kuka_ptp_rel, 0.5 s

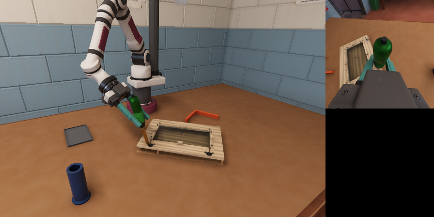R joints 51 34 114 -91 -65 78, 387 -178 149, 65 43 -63, 33 -90 -27, 31. Camera 873 -397 426, -78 48 -40, 52 86 2

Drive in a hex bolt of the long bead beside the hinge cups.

PTP_REL {A1 0.98, A2 3.72, A3 -5.93, A4 -2.43, A5 -4.89, A6 9.41}
GRIP(0.0)
